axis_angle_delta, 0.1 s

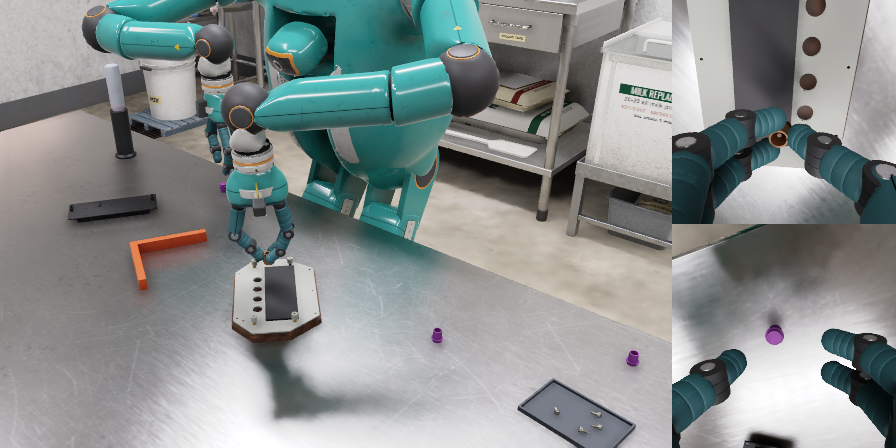R 272 -97 70, 0 -1 -100, 26 97 -1, 47, tips 0 -33 145, 12 31 147, -12 31 147. L 463 227 67, -6 1 -100, 73 -68 -5, 2, tips 0 10 145, 12 -7 146, -12 -10 147. Base. Camera 1081 932 608, -66 -59 -47, -67 75 -1

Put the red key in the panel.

right gripper: 4.8; thumb: 0.0 0.0 0.0; index: 0.0 0.0 0.1; middle: 0.0 0.0 0.1
left position: 1.0 -1.4 -0.6; rotation: -0.06 -1.00 0.07 0.3; gripper: 0.0; thumb: 0.0 -0.3 -0.1; index: 0.0 0.1 0.0; middle: 0.0 0.5 -0.2
base: 0.0 0.0 0.0
